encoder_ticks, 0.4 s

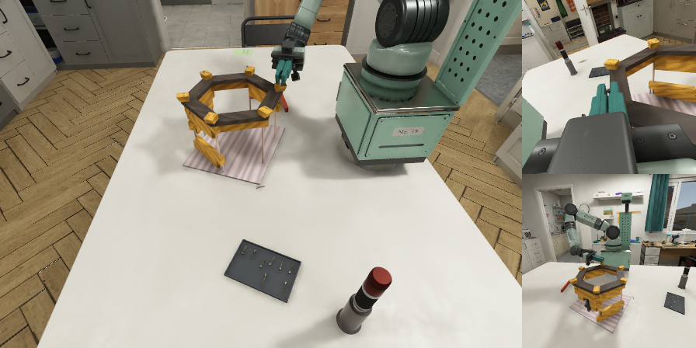R joints 83 60 38 132 41 55 -157, 292 -74 228, 34 93 -15, 94 -35 -5, 6. Camera 395 648 584, -4 -70 -72, -100 7 -1
2996,2731,2478,3545,2517,2676,265,6

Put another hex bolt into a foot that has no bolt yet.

2994,2739,2475,3544,2516,2671,261,0
